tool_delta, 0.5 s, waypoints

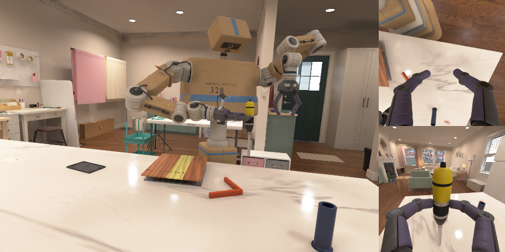R 243 99 872, 90 5 -43, -43 0 -90, 25, tips 0 -22 130, 0 19 130. L 449 86 1049, 0 100 0, 100 0 -3, 47, tips 0 32 146, 0 -32 147. Base. Camera 378, 1 16 99, 100 -4 0

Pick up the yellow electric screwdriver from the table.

R496424547510495500485t500514493i500479487 L471420495501500531500i500500500 B500500500
